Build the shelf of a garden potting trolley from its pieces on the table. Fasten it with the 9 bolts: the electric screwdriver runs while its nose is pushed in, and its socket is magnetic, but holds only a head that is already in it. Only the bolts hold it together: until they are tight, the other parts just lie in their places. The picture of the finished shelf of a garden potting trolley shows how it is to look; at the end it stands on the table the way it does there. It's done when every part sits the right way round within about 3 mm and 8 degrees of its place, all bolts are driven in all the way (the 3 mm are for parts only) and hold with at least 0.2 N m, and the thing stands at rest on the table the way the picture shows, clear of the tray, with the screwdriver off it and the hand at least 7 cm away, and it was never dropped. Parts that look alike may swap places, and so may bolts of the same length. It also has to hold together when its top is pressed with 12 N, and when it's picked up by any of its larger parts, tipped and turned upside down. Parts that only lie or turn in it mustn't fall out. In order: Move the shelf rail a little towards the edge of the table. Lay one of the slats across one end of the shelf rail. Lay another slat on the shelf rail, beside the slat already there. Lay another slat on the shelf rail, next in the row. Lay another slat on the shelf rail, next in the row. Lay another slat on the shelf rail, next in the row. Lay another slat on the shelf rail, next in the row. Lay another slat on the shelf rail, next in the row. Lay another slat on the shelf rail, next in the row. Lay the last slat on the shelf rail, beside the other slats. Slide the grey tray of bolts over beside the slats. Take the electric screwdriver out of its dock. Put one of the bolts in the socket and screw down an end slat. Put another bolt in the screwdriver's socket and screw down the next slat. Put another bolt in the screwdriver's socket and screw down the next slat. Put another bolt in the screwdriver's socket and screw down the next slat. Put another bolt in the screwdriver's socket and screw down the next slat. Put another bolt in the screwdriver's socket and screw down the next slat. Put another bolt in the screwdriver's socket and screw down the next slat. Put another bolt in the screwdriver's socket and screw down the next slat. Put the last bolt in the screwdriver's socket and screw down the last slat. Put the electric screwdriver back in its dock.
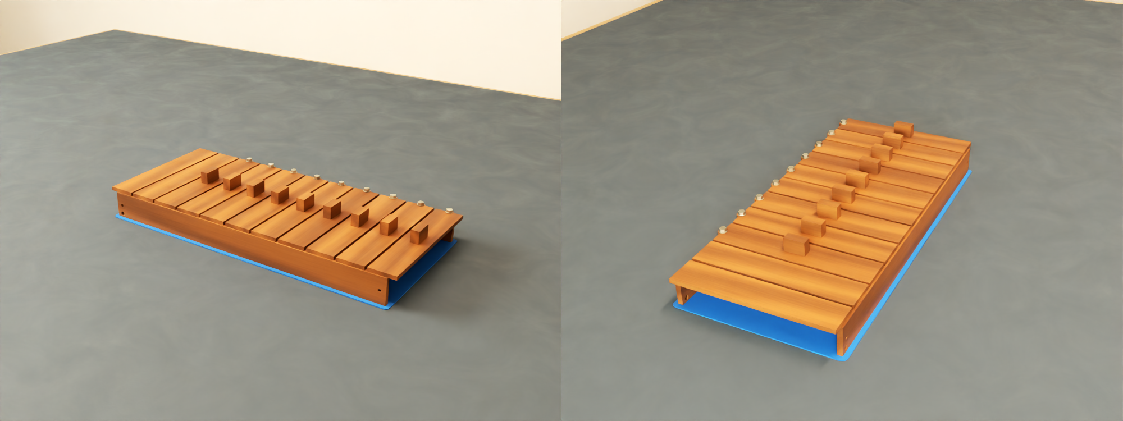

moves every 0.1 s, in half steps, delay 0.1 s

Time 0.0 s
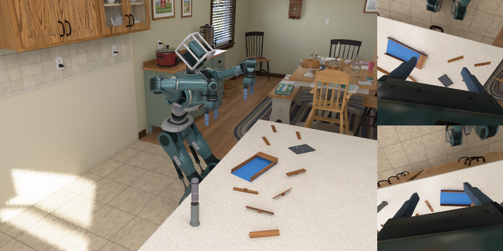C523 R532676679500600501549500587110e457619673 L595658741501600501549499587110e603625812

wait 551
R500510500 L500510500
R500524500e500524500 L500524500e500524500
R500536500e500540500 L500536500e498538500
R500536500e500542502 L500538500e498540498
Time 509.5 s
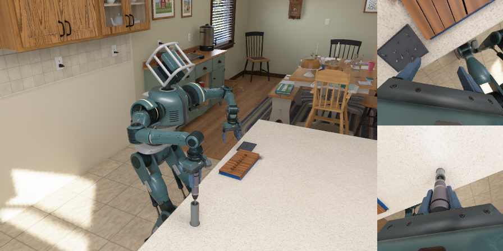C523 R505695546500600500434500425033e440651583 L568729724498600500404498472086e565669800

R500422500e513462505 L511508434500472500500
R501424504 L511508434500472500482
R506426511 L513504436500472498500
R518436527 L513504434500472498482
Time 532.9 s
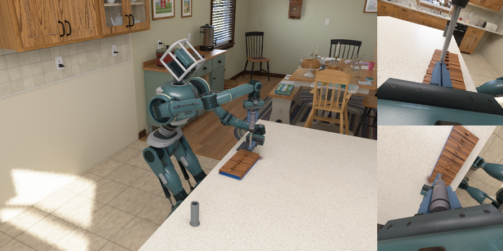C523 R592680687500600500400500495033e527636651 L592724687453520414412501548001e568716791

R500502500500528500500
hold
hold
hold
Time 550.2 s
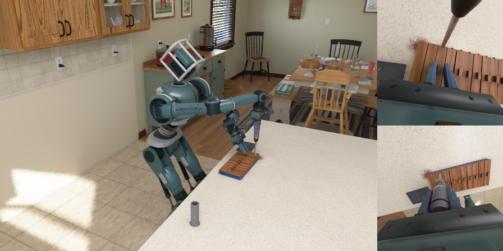C523 R600695687500600500445500416033e532646656 L588735694549581468446499416017e578707783

hold
hold
hold
hold
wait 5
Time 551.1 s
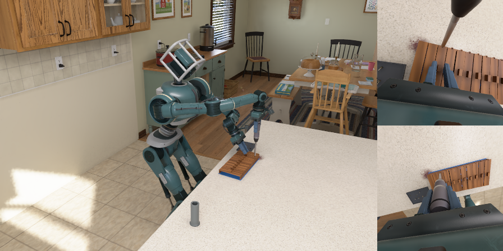C523 R600695687500600500445500416033e532646656 L588735694549581468446499416017e578707783

hold
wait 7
R502500498
R505500495 L500502498e506490499
R507502492 L500504498
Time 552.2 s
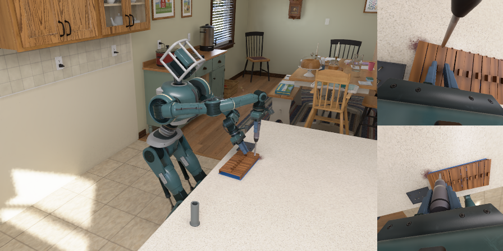C523 R600695687500600500445500416033e532646656 L588735694549581468446499416017e578707783

R505502495 L500506500e510486500
R502502498 L498510502
R500502500 L500510502
R500502498 L500510500
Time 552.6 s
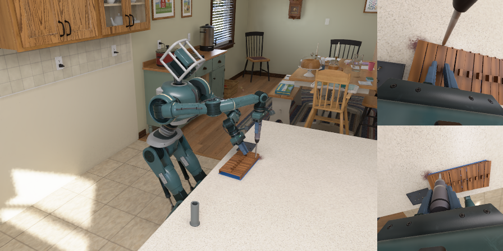C523 R601696686500600500445500416033e532647657 L588736694549581468446499416017e579705783

R500502498 L502508500
R500502498 L500506500
R500502500
R500502500
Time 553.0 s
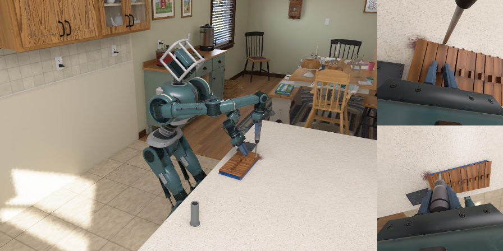C523 R601697686500600500445500416033e532647656 L588738694549581468446499416017e579705783

hold
hold
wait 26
R500500500
R500502500
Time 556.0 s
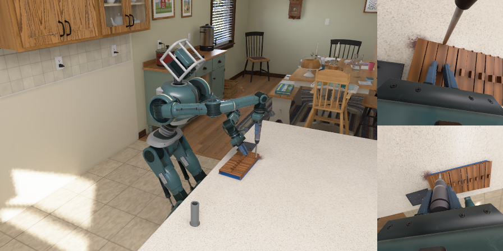C523 R601698686500600500445500416033e532647656 L588738694549581468446499416017e579705783

R498504500
hold
R500502500
hold
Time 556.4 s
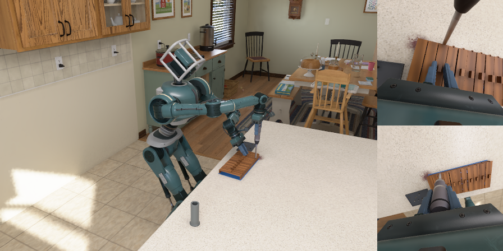C523 R601698686500600500445500416033e532648656 L588738694549581468446499416017e579705783

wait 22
R500498500
R500496500
hold
hold
hold
R500500500
hold
R500502500
R500502502
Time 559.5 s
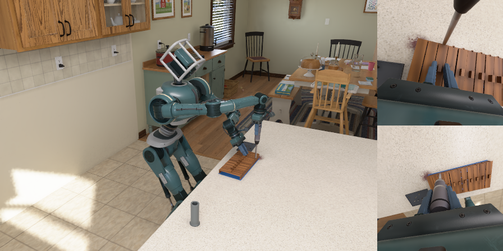C523 R601699686500600500445500416033e532648656 L588738694549581468446499416017e579705783

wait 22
R500498500
R500496500
hold
hold
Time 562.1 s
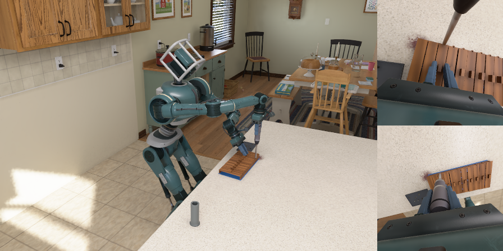C523 R601699686500600500445500416033e532648656 L588738694549581468446499416017e579705783

R502498500
hold
R500500500
R498502500
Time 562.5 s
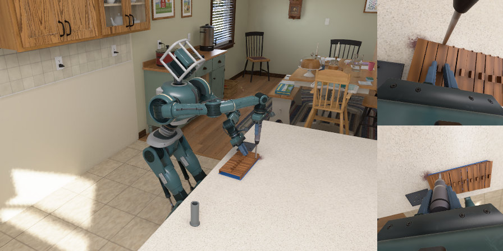C523 R602699686500600500445500416033e533648657 L588738694549581468446499416017e579705783

hold
R500502500
hold
hold
hold
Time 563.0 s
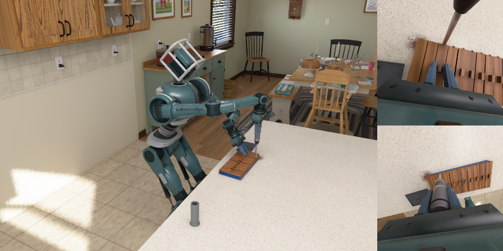C523 R601699686500600500445500416033e532648656 L588738694549581468446499416017e579705783

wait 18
R502498500
R502496500
hold
R500496502
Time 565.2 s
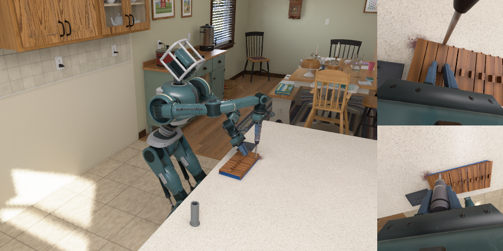C523 R601699686500600500445500416033e533648657 L588738694549581468446499416017e579705783

R500498502
hold
R500500500
R500502500
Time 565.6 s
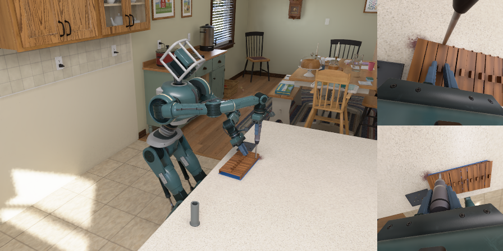C523 R601699686500600499445499416033e533648657 L588738694549581468446499416017e579705783

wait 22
R500500502
R502498502
R502496502
hold
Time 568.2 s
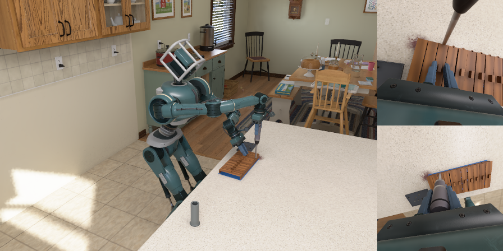C523 R602699686500600499445499416033e533648657 L588738694549581468446499416017e579705783

R500498500
hold
R500500500
R500502500
